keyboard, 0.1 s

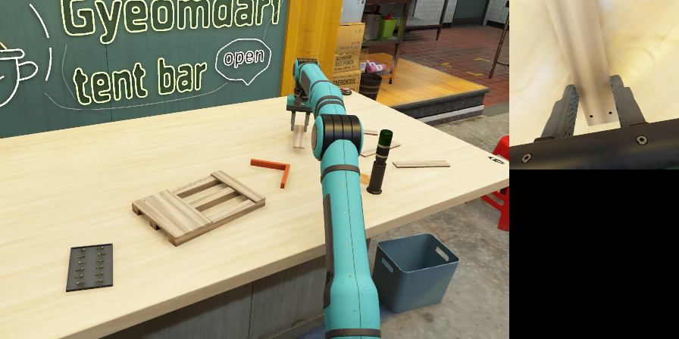R 215 685 1636, 0 100 1, -100 0 8, 38. Base. Camera 725, 3 47 88, 100 -7 0

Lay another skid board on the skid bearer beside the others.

> a3 r2 s3 x15
